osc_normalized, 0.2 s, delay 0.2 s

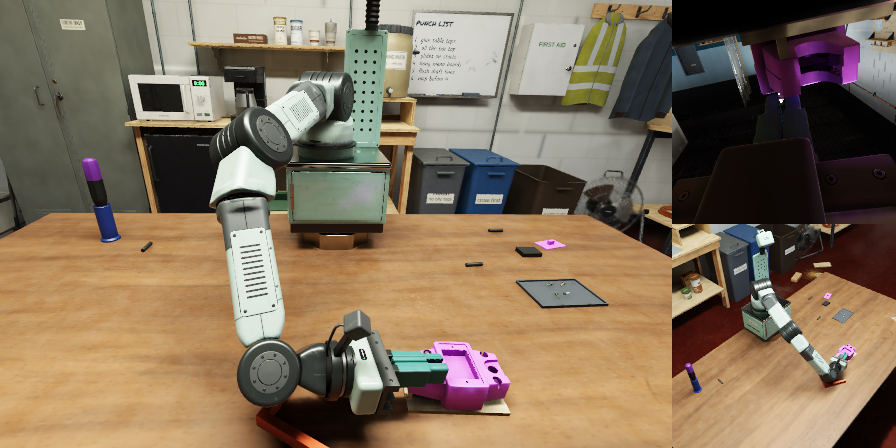R 553 106 827, -11 98 -14, -99 -11 0, 6. Camera 877 -56 1187, -91 6 -41, 5 100 3

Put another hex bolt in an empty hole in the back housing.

[0.005, -0.011, -0.009, 0.000, 0.000, 0.000, 1.00]
